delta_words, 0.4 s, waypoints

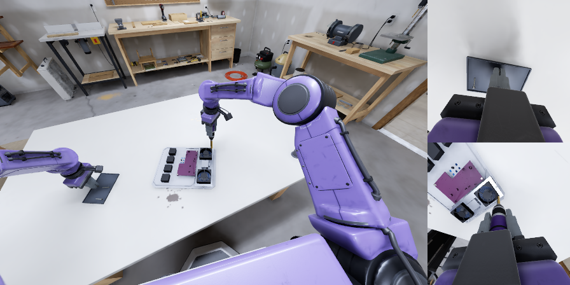R -11 491 501, 0 100 0, 45 0 89, 32. L -559 631 286, -7 100 1, 3 0 100, 2. Base. Camera 659, 0 75 66, 100 0 0

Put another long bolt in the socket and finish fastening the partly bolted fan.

R left 2 up 39 near 7 tipaway 0 close 32 L right 73 up 22 near 15 tipnear 2 cw 1 tipright 14 open 2 B500500500
